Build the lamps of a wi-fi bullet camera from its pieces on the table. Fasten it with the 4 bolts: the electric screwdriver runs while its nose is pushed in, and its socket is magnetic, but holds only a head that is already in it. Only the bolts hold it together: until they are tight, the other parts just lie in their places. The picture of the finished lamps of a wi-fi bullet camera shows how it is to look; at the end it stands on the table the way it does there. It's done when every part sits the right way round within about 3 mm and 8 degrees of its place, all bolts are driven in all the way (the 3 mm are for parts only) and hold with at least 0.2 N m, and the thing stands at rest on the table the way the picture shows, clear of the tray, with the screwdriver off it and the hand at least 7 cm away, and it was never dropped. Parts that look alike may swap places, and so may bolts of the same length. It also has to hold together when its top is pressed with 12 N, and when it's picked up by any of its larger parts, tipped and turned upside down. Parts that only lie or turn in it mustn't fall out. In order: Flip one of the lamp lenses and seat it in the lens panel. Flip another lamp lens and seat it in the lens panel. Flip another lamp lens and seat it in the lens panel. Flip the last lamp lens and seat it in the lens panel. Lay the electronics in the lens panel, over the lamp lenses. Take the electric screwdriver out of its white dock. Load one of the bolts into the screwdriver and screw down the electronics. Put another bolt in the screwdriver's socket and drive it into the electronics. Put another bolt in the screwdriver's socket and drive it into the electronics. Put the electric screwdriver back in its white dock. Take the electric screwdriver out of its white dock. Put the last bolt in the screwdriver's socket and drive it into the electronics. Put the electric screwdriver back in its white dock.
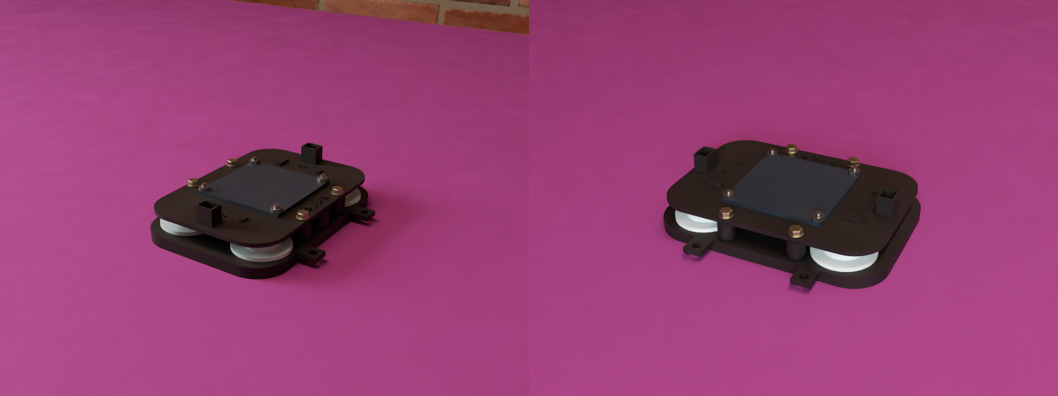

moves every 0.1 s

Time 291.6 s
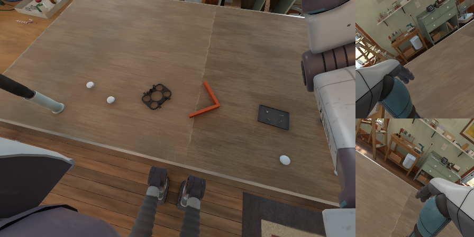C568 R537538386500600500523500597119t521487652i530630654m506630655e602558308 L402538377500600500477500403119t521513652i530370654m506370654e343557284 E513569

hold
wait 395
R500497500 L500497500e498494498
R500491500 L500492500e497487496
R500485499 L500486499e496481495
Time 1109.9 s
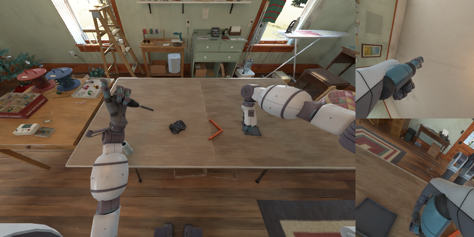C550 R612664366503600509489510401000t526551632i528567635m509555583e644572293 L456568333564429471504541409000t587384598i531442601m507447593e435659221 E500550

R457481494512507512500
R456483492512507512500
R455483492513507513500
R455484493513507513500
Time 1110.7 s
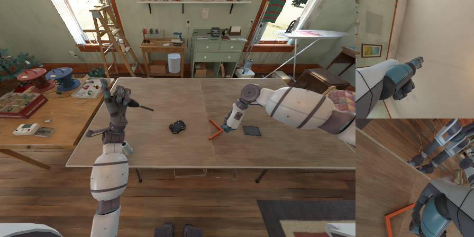C550 R573648364479586547463537415000t526551632i528567634m509555583e656571277 L456568333564429471504541409000t587384598i531442601m507447593e435659221 E500550

R456482496513507512500
R457484495513506512500e507501487
R457485495513506513500
R456488496513506513500t500502499
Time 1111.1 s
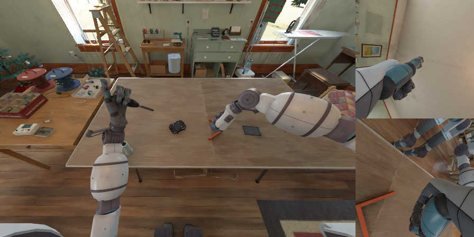C550 R554641363472571564448545427000t526551632i528567634m509555583e658572272 L456568333564429471504541409000t587384598i531442601m507447593e435659221 E500550

R455489497514506512500
R455489497515507512500
R455489496515507513500
R455490495514507513500e494518498
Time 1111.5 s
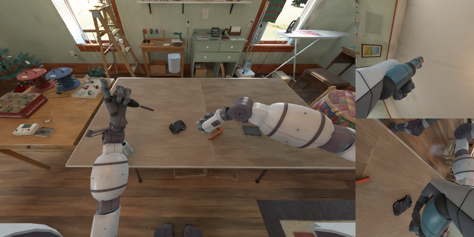C550 R535636362469552580433548443000t526551632i528567634m509555583e657577270 L456568333564429471504541409000t587384598i531442601m507447593e435659221 E500550

R454490494514507512500
R453487495515506512500 Lm501500495
R453487496515506512500
R453488496515507512500
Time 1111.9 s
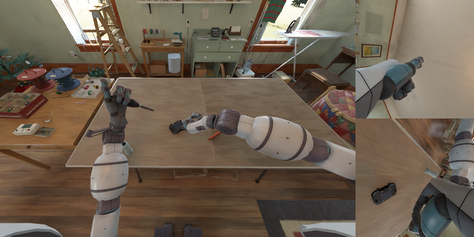C550 R515630361471530591421546460000t526551632i528566634m509555583e650591271 L456568333564429471504541409000t587384598i531442601m507447593e435659221 E500550

R454490497515507513500 Lm500500495
R455490498515507513500 Li500501495
R456490499515508512500
R454490499515508512500e436576469
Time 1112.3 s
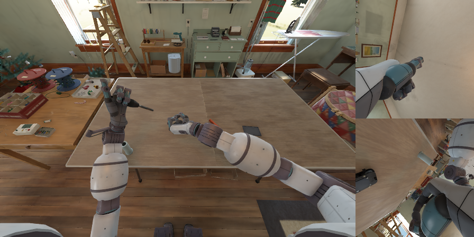C550 R496624361477506597410537477000t526551632i528566634m509555583e633619265 L456568333564429471504541409000t587384598i531442601m507448593e435659221 E500550

R455489498514508511500 Lm500500495
R459487497512507509500
R465486496510506507500t499502499
R473486494507504505500
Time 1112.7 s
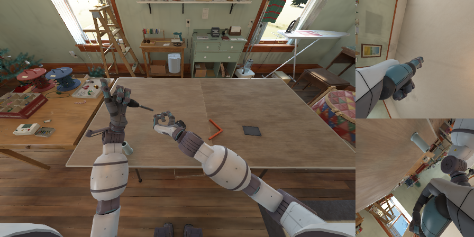C550 R480618360486489598405528490000t525551632i528566634m509555583e607642254 L456568333564429471504541409000t587384598i531443601m507448593e435659221 E500550

R480487492 L501500500
R486488493
R491492495501500501500
R494495497
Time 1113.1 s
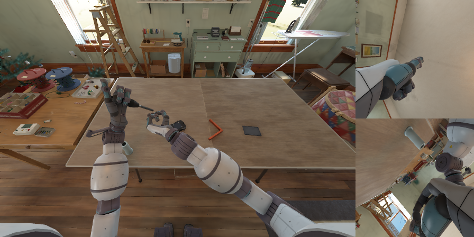C550 R475613358487486598404527491000t525551632i528566634m509555583e598646253 L456568333564429471504541409000t587384598i531443601m507448593e435659221 E500550

R497498499
hold
hold
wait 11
R499499499
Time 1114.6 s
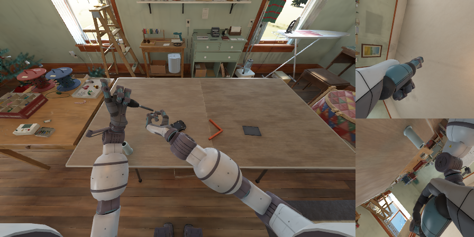C550 R474613357487486598404527491000t525551632i528566634m509555583e598647253 L456568333564429471504541409000t587384598i531443601m507448593e435659221 E500550

R498497499
R497496498499501500500
R497495498
R496495498499500500500
